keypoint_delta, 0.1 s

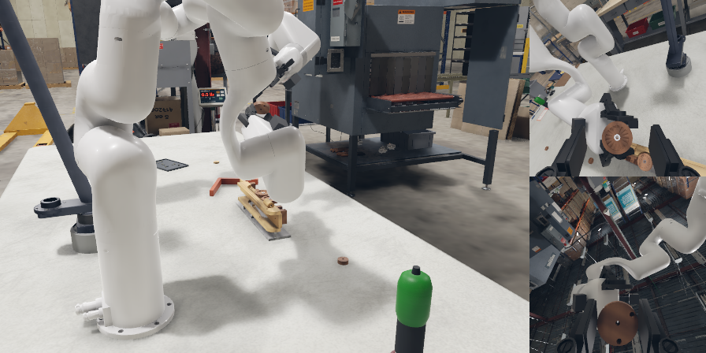R -15 173 1067, -20 -36 91, -79 -49 -37, 41. L -5 103 1132, -49 37 -79, -60 50 62, 63. Camera 1201, 0 29 96, 100 1 0

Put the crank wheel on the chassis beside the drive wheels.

R500500500496498498504502502 L500507494502495496496501504
